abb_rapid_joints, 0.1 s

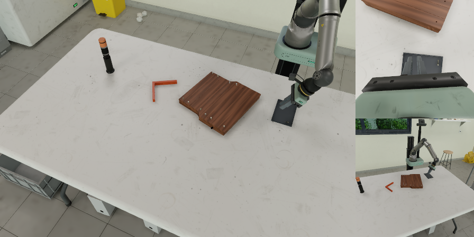R joints -13 40 2 88 -36 60 -65, 624 34 834, 9 -48 -87, -98 -19 0, 12. Torso joints 400. Base. Camera 1635 2 1849, -56 -29 -77, -42 91 -3
MoveAbsJ [-12.8,39.9,2.0,87.7,-36.2,60.1,-65.5], vmax, fine, tool0;
g_MoveTo 12.0;
Set_torso [400.0];
Set_base [0.0,0.0,0.0];

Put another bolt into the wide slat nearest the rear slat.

MoveAbsJ [-20.5,45.8,-1.0,82.1,-41.4,66.0,-59.1], vmax, fine, tool0;
